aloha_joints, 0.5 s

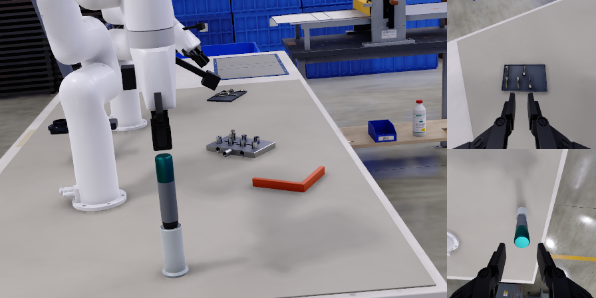R joints -20 -11 -41 119 -8 69 -62, 252 -718 265, 0 0 -100, 9 -100 0, 50. L joints -45 2 -27 137 54 58 -135, 311 672 139, 64 -23 -74, -41 -91 -7, 20. Camera 347 -1870 588, 1 95 -30, 100 -3 -7
[-0.787, 0.042, -0.480, 2.383, 0.946, 1.016, -2.364, 0.22, -0.346, -0.188, -0.711, 2.082, -0.136, 1.211, -1.090, 0.56]

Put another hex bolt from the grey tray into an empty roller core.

[-1.222, 0.128, -0.090, 2.376, 0.996, 1.088, -2.421, 0.22, -0.346, -0.189, -0.711, 2.083, -0.136, 1.211, -1.090, 0.56]
